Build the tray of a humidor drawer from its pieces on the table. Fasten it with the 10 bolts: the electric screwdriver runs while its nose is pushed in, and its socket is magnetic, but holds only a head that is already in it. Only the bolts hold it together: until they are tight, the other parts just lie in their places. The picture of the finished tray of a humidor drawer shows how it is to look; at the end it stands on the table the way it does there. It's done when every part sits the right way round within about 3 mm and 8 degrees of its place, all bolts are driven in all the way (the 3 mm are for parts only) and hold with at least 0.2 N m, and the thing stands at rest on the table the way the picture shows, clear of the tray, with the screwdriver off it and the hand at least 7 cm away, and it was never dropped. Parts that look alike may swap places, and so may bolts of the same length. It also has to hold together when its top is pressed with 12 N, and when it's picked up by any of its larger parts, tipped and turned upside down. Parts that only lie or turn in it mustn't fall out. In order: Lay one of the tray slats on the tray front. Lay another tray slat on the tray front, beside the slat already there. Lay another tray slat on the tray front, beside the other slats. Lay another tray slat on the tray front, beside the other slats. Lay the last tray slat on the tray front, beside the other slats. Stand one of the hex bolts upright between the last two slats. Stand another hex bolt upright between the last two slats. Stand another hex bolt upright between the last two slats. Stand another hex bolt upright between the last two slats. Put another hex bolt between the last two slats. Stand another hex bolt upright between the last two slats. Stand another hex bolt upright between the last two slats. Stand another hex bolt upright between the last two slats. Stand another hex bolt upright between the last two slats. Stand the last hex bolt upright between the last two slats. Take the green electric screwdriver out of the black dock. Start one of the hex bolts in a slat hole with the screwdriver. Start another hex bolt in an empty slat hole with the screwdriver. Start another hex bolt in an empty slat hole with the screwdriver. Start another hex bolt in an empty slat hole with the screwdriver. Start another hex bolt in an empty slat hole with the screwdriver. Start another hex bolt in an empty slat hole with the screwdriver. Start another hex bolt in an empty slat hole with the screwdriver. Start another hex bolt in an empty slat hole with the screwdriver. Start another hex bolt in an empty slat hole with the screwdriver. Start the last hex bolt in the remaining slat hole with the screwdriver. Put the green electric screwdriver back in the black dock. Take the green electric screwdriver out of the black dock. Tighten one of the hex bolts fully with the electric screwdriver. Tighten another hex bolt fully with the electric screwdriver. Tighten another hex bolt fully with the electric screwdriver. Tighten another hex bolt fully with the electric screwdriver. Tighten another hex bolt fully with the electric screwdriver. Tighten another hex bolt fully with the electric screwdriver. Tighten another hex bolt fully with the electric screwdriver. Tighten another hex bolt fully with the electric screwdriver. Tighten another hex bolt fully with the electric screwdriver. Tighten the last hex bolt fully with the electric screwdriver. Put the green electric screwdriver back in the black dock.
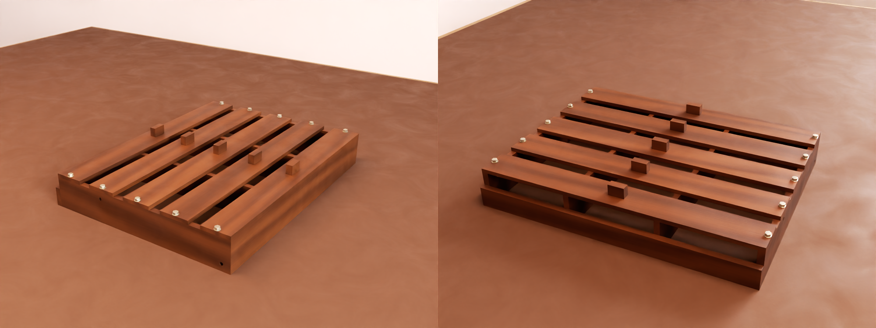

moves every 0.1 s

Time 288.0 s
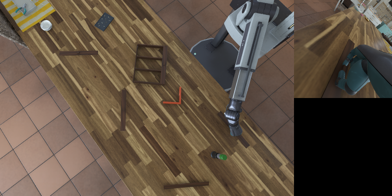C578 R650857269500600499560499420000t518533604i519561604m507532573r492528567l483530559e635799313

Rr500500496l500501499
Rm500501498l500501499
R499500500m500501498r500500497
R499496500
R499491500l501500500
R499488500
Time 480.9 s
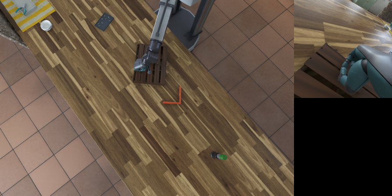C578 R483844379517598496402517509000t517542603i520553602m507533576r492530569l483530562e509785405

hold
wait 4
Rt501502499
hold
hold
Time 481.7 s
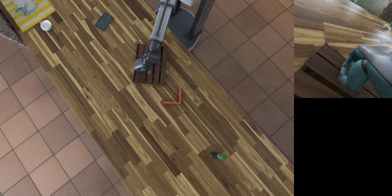C578 R483844379517598496402517509000t518542603i520553602m507533576r492530569l483530562e509785405

hold
hold
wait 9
R499500500t500502498
R499501496t500503498i500497499m500500498r500500497l501501499
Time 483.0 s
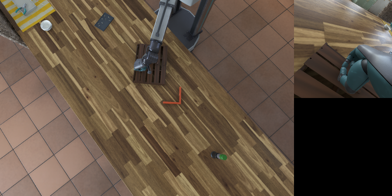C578 R483844379517598496402517509000t518542603i520553602m507533576r492530569l483530562e509785405

R499503493m500500497r500500496l501501498
R499505493m500500497l501500498
R499505495500500499500i501497498m500500497r500500496l501500498
R499504497
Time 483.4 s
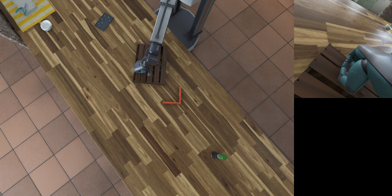C578 R483846376518598496402518509000t518542603i520553603m507533573r492530566l483531558e509787402

R499504499
Rm500500499
hold
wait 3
Ri500498499
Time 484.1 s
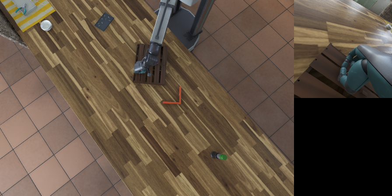C578 R483847376518598496402518509000t518542603i520553603m507533571r492530565l483531558e509788402

Rt500501499i500499499r500500499
Rt500499500i500501500r500500501l500500501
Rr499500500l499500500
Rt500499500r500500499l501500500
